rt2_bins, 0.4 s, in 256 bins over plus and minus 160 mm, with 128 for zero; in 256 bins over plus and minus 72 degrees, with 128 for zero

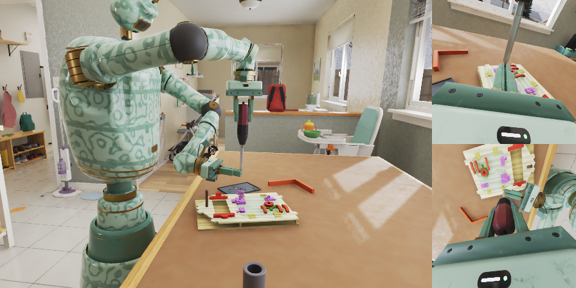R 484 -49 304, -1 -1 -100, -96 -27 1, 34. L 471 -46 112, 98 -17 -8, -18 -98 0, 2. Base. Camera 536 -992 410, -15 97 -20, 99 15 0

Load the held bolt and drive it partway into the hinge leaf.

0 128 128 128 128 128 128 198 128 128 133 128 128 128 255 128 128 128
